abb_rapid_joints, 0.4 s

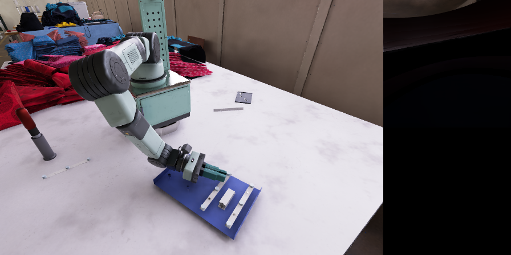R joints 38 81 17 116 -66 -70 158, 471 -3 55, 77 61 -17, -62 78 0, 6. Camera 772 -308 553, -69 44 -58, 56 83 -3
MoveAbsJ [38.2,81.2,16.8,116.3,-65.7,-70.3,157.7], vmax, fine, tool0;
g_MoveTo 6.2;

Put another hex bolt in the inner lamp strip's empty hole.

MoveAbsJ [38.2,81.9,16.7,115.7,-65.8,-70.4,157.7], vmax, fine, tool0;
g_MoveTo 3.5;
